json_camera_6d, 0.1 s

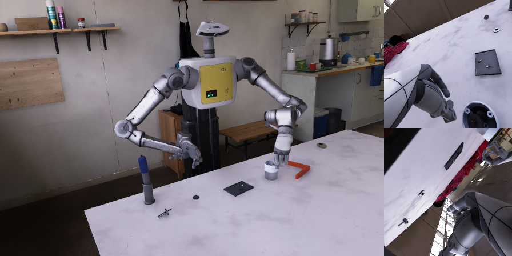R -41 154 1345, -46 30 -83, 89 17 -43, 104, tips 9 -10 133, 25 109 136, 6 112 135, -11 113 132. L 387 173 1330, 4 92 38, 35 -37 86, 0, tips 18 -39 122, 19 -63 124, 7 -46 80, -11 -43 71. Base. Camera 1427, -7 -95 -29
{"right": {"position": [-0.041, 0.154, 1.345], "rotation": [-0.016, 0.937, 0.348, 0.887, 0.174, -0.428], "gripper": 0.104, "thumb": [0.009, -0.010, 0.133], "index": [0.025, 0.109, 0.136], "middle": [0.006, 0.112, 0.135], "ring": [-0.011, 0.113, 0.132]}, "left": {"position": [0.387, 0.173, 1.330], "rotation": [-0.937, -0.093, 0.337, 0.347, -0.370, 0.862], "gripper": 0.000, "thumb": [0.018, -0.039, 0.122], "index": [0.019, -0.063, 0.124], "middle": [0.007, -0.046, 0.080], "ring": [-0.011, -0.043, 0.071]}, "base": [0.000, 0.000, 0.000]}

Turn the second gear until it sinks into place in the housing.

{"right": {"position": [-0.041, 0.154, 1.345], "rotation": [-0.017, 0.937, 0.348, 0.887, 0.175, -0.427], "gripper": 0.104, "thumb": [0.009, -0.010, 0.133], "index": [0.025, 0.112, 0.134], "middle": [0.006, 0.112, 0.136], "ring": [-0.011, 0.113, 0.132]}, "left": {"position": [0.386, 0.161, 1.363], "rotation": [-0.991, 0.010, 0.134, 0.123, -0.332, 0.935], "gripper": 0.000, "thumb": [0.018, -0.038, 0.122], "index": [0.019, -0.063, 0.123], "middle": [0.007, -0.046, 0.079], "ring": [-0.011, -0.044, 0.070]}, "base": [0.000, 0.000, 0.000]}
